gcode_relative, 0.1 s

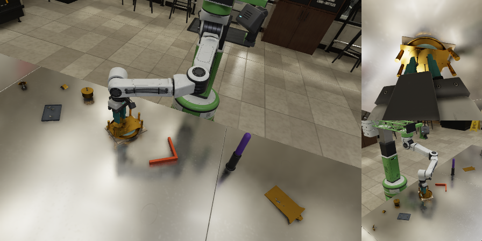R 790 -282 69, 1 3 -100, -97 23 0, 32. Base. Camera 1513 88 846, -73 -8 -68, -26 95 17

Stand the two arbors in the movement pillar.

G91 G1 X-0.1 Y-0.2 Z2.0 A0.0 B0.0 C0.0 S0.0
